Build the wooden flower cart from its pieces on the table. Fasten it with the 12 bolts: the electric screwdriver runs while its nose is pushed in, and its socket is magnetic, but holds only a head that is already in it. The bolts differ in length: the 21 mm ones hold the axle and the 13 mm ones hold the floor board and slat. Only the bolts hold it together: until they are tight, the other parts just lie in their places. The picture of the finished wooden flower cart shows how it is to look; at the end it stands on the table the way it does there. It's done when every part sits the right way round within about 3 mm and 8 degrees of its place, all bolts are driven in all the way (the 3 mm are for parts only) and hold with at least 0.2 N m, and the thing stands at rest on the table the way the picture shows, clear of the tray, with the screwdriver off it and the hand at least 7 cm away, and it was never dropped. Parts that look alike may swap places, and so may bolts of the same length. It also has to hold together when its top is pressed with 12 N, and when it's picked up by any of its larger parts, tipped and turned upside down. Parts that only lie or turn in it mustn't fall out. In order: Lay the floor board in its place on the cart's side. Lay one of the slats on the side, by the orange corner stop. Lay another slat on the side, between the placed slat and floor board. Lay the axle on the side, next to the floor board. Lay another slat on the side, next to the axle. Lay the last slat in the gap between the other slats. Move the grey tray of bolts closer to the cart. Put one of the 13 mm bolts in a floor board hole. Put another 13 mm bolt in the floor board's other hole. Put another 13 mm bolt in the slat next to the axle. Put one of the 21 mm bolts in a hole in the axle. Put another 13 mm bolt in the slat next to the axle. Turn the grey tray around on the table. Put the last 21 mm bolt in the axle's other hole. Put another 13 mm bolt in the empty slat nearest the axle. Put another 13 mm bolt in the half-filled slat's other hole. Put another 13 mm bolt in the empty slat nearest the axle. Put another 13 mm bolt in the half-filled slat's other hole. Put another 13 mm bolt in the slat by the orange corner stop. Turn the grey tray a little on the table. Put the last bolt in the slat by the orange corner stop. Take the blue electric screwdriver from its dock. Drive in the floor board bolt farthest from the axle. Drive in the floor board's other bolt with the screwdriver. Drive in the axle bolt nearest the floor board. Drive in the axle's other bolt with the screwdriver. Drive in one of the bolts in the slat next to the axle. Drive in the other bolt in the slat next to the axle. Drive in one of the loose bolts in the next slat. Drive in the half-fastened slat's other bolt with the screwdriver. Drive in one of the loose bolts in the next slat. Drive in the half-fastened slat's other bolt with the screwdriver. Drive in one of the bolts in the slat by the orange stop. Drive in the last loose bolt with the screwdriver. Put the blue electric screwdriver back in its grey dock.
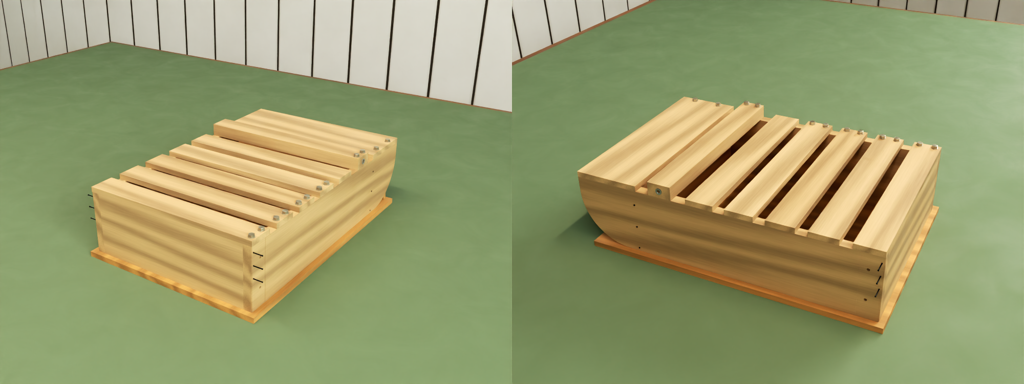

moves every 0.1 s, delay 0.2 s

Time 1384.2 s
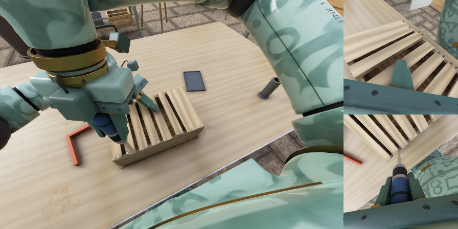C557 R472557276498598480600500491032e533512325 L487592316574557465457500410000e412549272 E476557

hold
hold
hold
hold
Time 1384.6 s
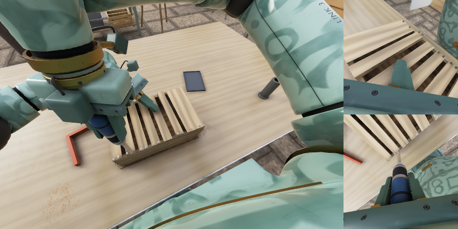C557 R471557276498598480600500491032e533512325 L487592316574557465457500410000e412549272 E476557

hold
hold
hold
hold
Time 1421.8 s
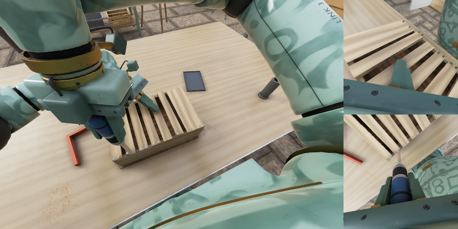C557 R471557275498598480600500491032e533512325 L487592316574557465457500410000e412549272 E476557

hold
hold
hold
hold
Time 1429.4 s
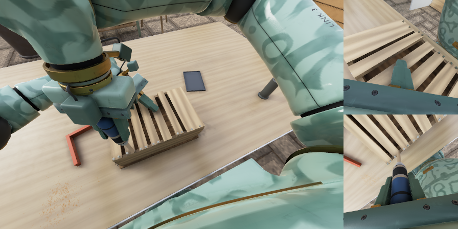C557 R471562277498598479600500491032e534515326 L487592316574557465457500410000e412549272 E476557

R500505500
hold
hold
R500504501
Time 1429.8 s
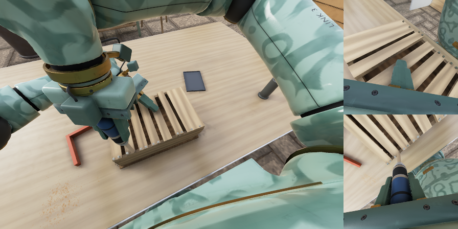C557 R471562277498598480600500491032e534515326 L487592316574557465457500410000e412549272 E476557

hold
hold
R500504500
hold
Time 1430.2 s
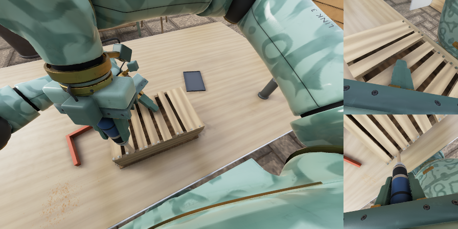C557 R471562277498598479600500491032e534515326 L487592316574557465457500410000e412549272 E476557

R500504500
hold
R500505500
hold
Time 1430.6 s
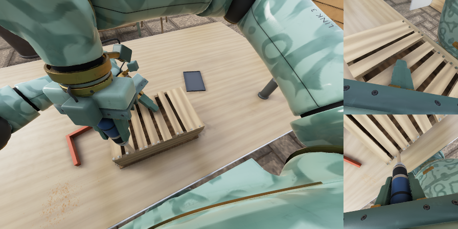C557 R471562277498598480600500491032e534515326 L487592316574557465457500410000e412549272 E476557

hold
hold
R500504501
hold
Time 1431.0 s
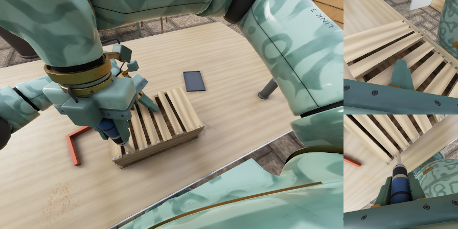C557 R471562277498598480600500492032e534515326 L487592316574557465457500410000e412549272 E476557

hold
hold
hold
hold
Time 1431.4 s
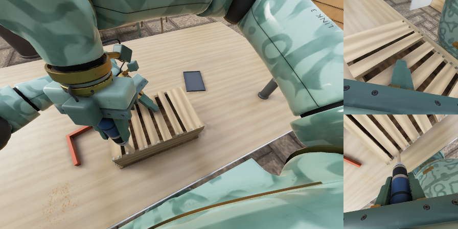C557 R472562277498598479600500491032e534515326 L487592316574557465457500410000e412549272 E476557

hold
Re501494499
hold
hold
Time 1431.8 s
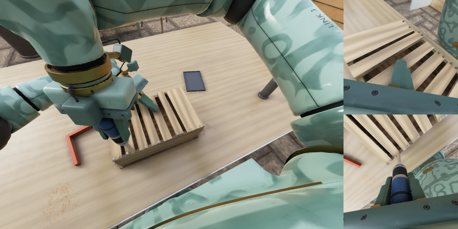C557 R472562277498598479600500491032e534514326 L487592316574557465457500410000e412550273 E476557

hold
hold
R500503500
R500501500
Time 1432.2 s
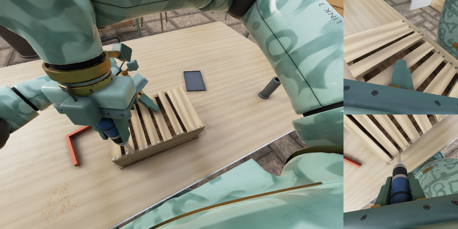C557 R472561277498598479600500491032e534513326 L487591316574557465457500410000e412549272 E476557

R500498500
R500496500
R500493500
R499490500
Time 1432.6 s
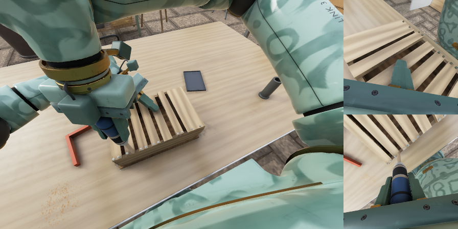C557 R472560277498598480600500491032e534512325 L487591316574557465457500410000e412549272 E476557

R497490498
R495492496
R494495495
R493498495
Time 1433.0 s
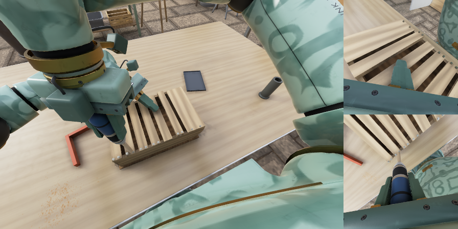C557 R470557276498598480600500491032e533510324 L487591316574557465457500410000e412549272 E476557

R493499495
R495500496
R498500498
hold
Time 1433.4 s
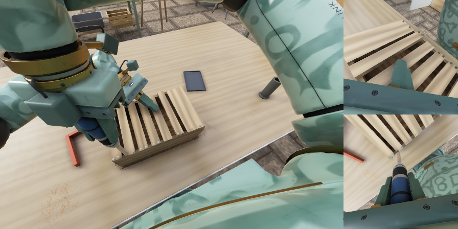C557 R468557274498598480600500491032e530509323 L487591316574557465457500410000e412549272 E476557

hold
hold
hold
R500499500
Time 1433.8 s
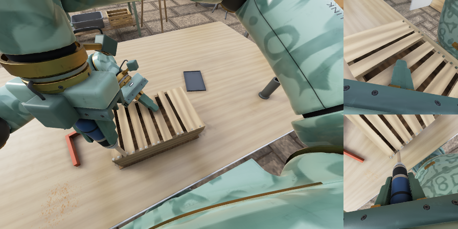C557 R468557274498598480600500491032e530509323 L487591316574557465457500410000e412549272 E476557

hold
hold
hold
hold
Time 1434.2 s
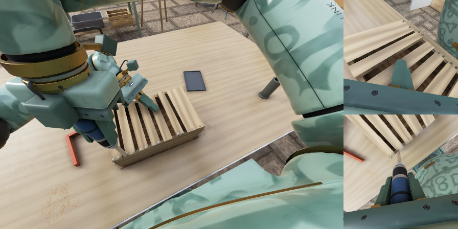C557 R468557274498598480600500491032e530509323 L487591316574557465457500410000e412549272 E476557

hold
hold
hold
hold
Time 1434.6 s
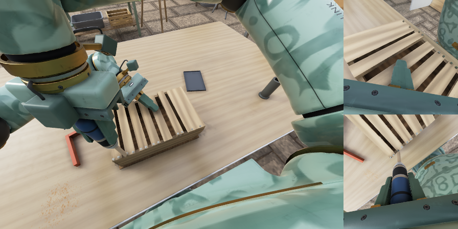C557 R468557274498598480600500491032e530509323 L487591316574557465457500410000e412549272 E476557

hold
hold
hold
hold
